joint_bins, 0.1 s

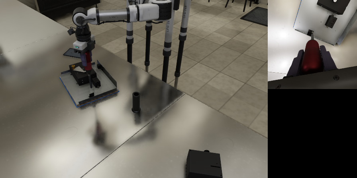R joints -55 101 88 103 79 89 31, 740 23 243, 1 -1 -100, -98 -18 -1, 36. Torso joints 676. Base. Camera 1393 739 856, -64 -43 -64, -56 83 0

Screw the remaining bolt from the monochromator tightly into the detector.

128 129 127 128 127 129 128 1 128 128 128 128
